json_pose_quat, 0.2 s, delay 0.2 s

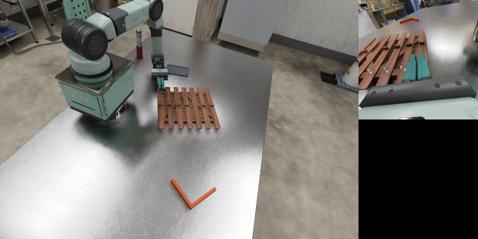R 201 228 44, 51 -84 -20, -85 -52 0, 6. Camera 527 -560 773, -16 64 -75, 92 37 12
{"arm": {"position": [0.201, 0.228, 0.044], "rotation": [0.309, 0.676, -0.379, 0.551], "gripper": 0.006}}

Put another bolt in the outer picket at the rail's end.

{"arm": {"position": [0.201, 0.228, 0.041], "gripper": 0.000}}
